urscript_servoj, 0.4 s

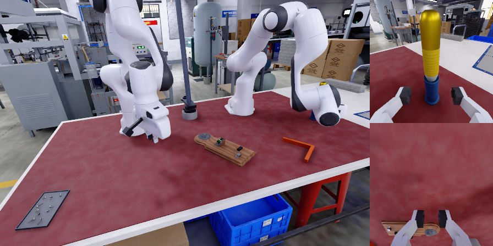R joints -22 -6 33 157 8 28 -113, 449 -289 150, 1 1 -100, -88 -47 -1, 22. L joints -1 34 -14 127 -54 90 -22, 371 640 124, -72 69 -9, 69 72 -2, 62. Camera 1099 -321 519, -87 22 -44, 28 96 -6
servoj([-0.3784, -0.1111, 0.5843, 2.7464, 0.1382, 0.4823, -1.9749]) # right
rq_move(185) # right
servoj([-0.0235, 0.5863, -0.2530, 2.2201, -0.9500, 1.5695, -0.3844]) # left
rq_move(56) # left

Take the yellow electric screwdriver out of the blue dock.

servoj([-0.3813, -0.1105, 0.5831, 2.7440, 0.1286, 0.4871, -1.9690]) # right
servoj([-0.0086, 0.6374, -0.2720, 2.2111, -0.9916, 1.6035, -0.3475]) # left
